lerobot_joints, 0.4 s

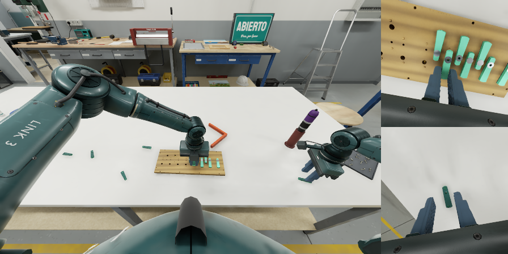R joints 38 81 -55 99 80 -75 123, 379 -470 49, 0 0 -100, 96 -28 0, 32. L joints 98 2 -128 84 105 -54 -107, 440 -14 39, 0 0 -100, -4 -100 0, 13. Torso joints 369. Base. Head 0 42. Camera 113 0 544, 74 0 -67, 0 -100 0
{"right_j1.pos": 38.3, "right_j2.pos": 81.2, "right_j3.pos": -55.5, "right_j4.pos": 98.6, "right_j5.pos": 80.5, "right_j6.pos": -74.5, "right_j7.pos": 122.8, "right_grip.pos": 29, "left_j1.pos": 98.4, "left_j2.pos": 1.5, "left_j3.pos": -127.6, "left_j4.pos": 84.4, "left_j5.pos": 105.0, "left_j6.pos": -54.3, "left_j7.pos": -106.7, "left_grip.pos": 12, "t1.pos": 369.3, "forward.pos": 0.0, "left.pos": 0.0, "turn_left.pos": 0.0, "pan.pos": 0.1, "tilt.pos": 42.0}

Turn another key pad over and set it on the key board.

{"right_j1.pos": 38.1, "right_j2.pos": 81.1, "right_j3.pos": -55.6, "right_j4.pos": 98.5, "right_j5.pos": 80.3, "right_j6.pos": -74.3, "right_j7.pos": 122.8, "right_grip.pos": 29, "left_j1.pos": 98.4, "left_j2.pos": 1.3, "left_j3.pos": -127.9, "left_j4.pos": 84.5, "left_j5.pos": 104.4, "left_j6.pos": -53.9, "left_j7.pos": -106.1, "left_grip.pos": 0, "t1.pos": 369.2, "forward.pos": 0.0, "left.pos": 0.1, "turn_left.pos": 0.0, "pan.pos": 0.2, "tilt.pos": 42.0}
